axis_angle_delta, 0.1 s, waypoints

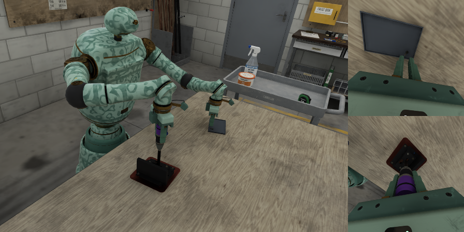R 573 -257 191, 0 0 -100, 86 -51 0, 35. L 603 206 45, 0 0 -100, 36 -93 0, 13. Base. Camera 1030 -970 784, -43 75 -50, 84 53 9

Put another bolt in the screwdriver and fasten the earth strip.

right position: 0.0 0.0 -0.7; rotation: 0.27 0.78 -0.56 0.6; gripper: 2.5
left position: 0.0 -0.1 -0.1; rotation: -0.02 0.54 0.84 0.5
base: 0.0 0.1 0.0
